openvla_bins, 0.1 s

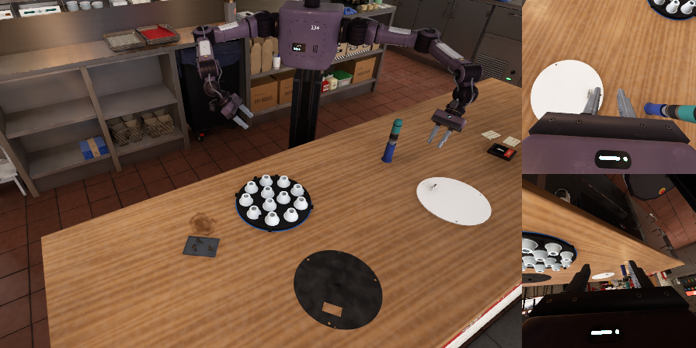R -60 -238 1447, 71 60 38, 25 -72 65, 70. L 691 -125 1294, -43 87 23, -66 -48 58, 30. Base. Camera 928, 0 -77 -64

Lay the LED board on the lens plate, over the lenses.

128 129 129 128 128 128 162 128 130 129 128 128 128 71 128 128 128
